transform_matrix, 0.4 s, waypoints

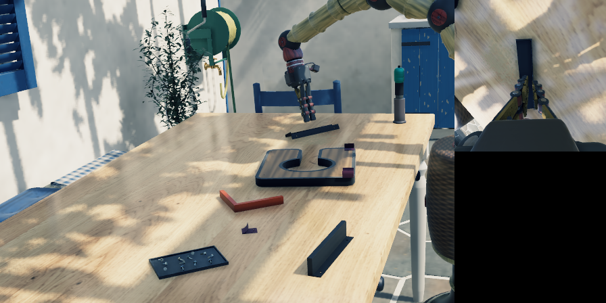R 632 -217 56, -25 20 -95, 73 -60 -32, 9. Base. Camera 6 2071 591, 37 -89 -26, -93 -36 -8
matrix: 0.637 0.731 -0.246 0.632 0.771 -0.604 0.200 -0.217 -0.003 -0.317 -0.948 0.056; gripper: 0.009
base: 0.000 0.000 0.000

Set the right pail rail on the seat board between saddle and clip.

matrix: 0.637 0.731 -0.243 0.629 0.771 -0.606 0.198 -0.214 -0.003 -0.314 -0.950 0.018; gripper: 0.010
